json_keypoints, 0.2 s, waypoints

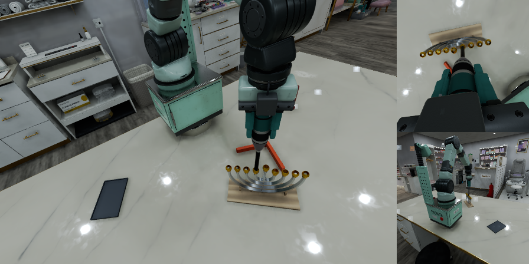R 440 -20 1041, 0 0 -100, -68 -73 0, 37. Camera 637 -253 1330, -67 29 -68, 51 84 -15
{"arm": {"points": [439.3, -20.3, 1160.9, 459.4, 0.8, 1041.0, 420.1, -41.1, 1040.8]}}

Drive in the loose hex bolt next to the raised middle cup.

{"arm": {"points": [438.9, -19.0, 1159.8, 452.5, -4.0, 1039.8, 424.8, -34.0, 1039.8]}}
